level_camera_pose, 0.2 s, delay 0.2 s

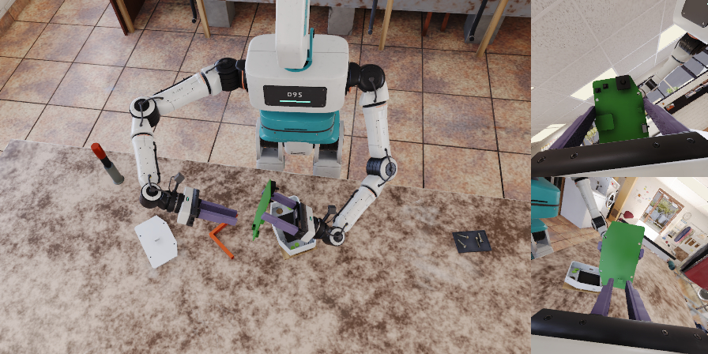R -188 1157 592, 90 42 -9, 8 -38 -92, 27. L -80 1132 621, -82 -54 20, -2 38 92, 109. Base. Camera 2176, -6 84 54, 100 7 0
R453789398590542491508462408027 L480783405418446520498538592109 B500500500

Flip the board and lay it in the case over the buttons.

R457793395590542490508461408027 L475780407424439520493539592100
